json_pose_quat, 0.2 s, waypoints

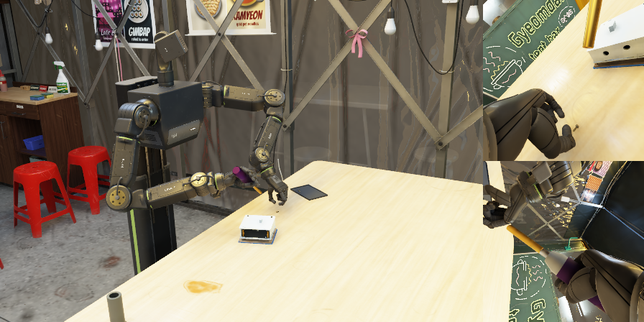R 521 -90 187, 94 10 -33, 16 73 67, 0, tips 11 40 100, 17 40 104, 3 37 101, -10 38 102, -23 40 91. L 497 92 33, 0 0 -100, -99 15 0, 7, tips 15 -26 90, 15 -53 92, 5 -37 62, -9 -34 56, -18 -33 50. Base. Camera 1445 -1531 837, -54 78 -31, 83 55 -5
{"right": {"position": [0.521, -0.090, 0.187], "rotation": [0.521, 0.272, 0.770, 0.249], "gripper": 0.000, "thumb": [0.011, 0.040, 0.100], "index": [0.017, 0.040, 0.104], "middle": [0.003, 0.037, 0.101], "ring": [-0.010, 0.038, 0.102], "little": [-0.023, 0.040, 0.091]}, "left": {"position": [0.497, 0.092, 0.033], "rotation": [0.002, -0.652, 0.758, -0.001], "gripper": 0.007, "thumb": [0.015, -0.026, 0.090], "index": [0.015, -0.053, 0.092], "middle": [0.005, -0.037, 0.062], "ring": [-0.009, -0.034, 0.056], "little": [-0.018, -0.033, 0.050]}, "base": [0.000, 0.000, 0.000]}

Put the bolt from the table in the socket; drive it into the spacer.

{"right": {"position": [0.520, -0.090, 0.187], "rotation": [0.519, 0.272, 0.771, 0.248], "thumb": [0.018, 0.068, 0.083], "index": [0.016, 0.018, 0.091], "middle": [0.004, 0.033, 0.099], "little": [-0.022, 0.039, 0.091]}, "left": {"position": [0.496, 0.092, 0.017], "thumb": [0.015, -0.025, 0.090], "index": [0.015, -0.054, 0.092], "little": [-0.018, -0.033, 0.049]}}
